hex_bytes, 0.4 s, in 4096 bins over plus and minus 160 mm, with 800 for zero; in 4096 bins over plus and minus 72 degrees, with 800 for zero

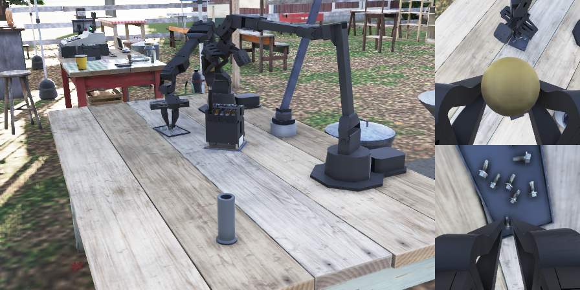R -196 491 1731, -1 100 3, 96 0 28, 10. L -35 254 1563, -41 85 32, 60 -1 80, 35. Camera 525, -1 31 95, 100 2 0

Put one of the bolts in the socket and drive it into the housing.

800800800800800800D9F7FD7FF8098008008009EA
